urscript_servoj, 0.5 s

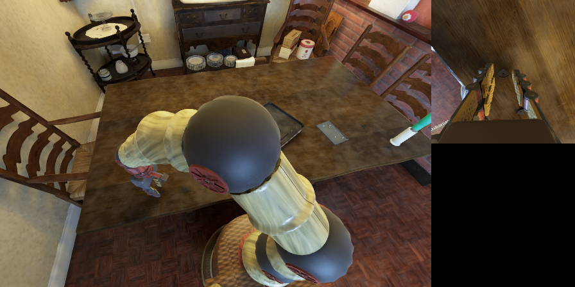R joints -47 4 30 103 0 43 -15, 363 363 805, 0 0 -100, 89 -46 0, 33. Torso joints 44. Base. Camera 45 179 1524, 56 -13 -82, -22 -97 0
servoj([-0.8275, 0.0744, 0.5213, 1.7988, 0.0035, 0.7432, -0.2699])
rq_move(192)
set_torso([0.044])
set_base([0.000, 0.000, 0.0000])

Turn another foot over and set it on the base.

servoj([-0.8294, 0.0923, 0.5429, 1.8033, 0.0033, 0.6993, -0.2678])
set_base([0.000, 0.000, -0.0003])
